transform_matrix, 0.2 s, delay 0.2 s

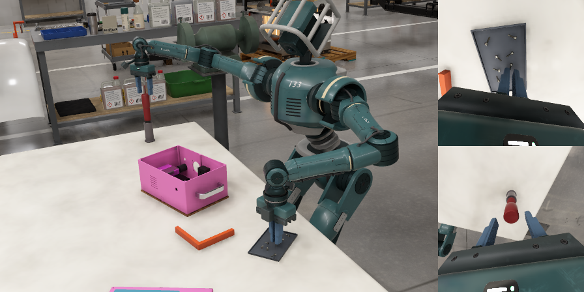R 395 -643 235, 0 1 -100, 36 -93 -1, 57. L 449 384 31, 0 0 -100, -19 98 0, 7. Base. Camera 1201 1392 833, -46 -80 -38, -86 51 -5
right matrix: 0.935 0.355 -0.002 0.395 0.355 -0.935 0.008 -0.643 0.001 -0.008 -1.000 0.235; gripper: 0.057
left matrix: -0.981 -0.192 -0.004 0.449 -0.192 0.981 -0.001 0.384 0.004 0.000 -1.000 0.031; gripper: 0.007
base: 0.000 0.000 0.000

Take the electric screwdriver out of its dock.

right matrix: 0.935 0.355 0.001 0.394 0.355 -0.935 -0.003 -0.644 0.000 0.004 -1.000 0.192
left gripper: 0.009
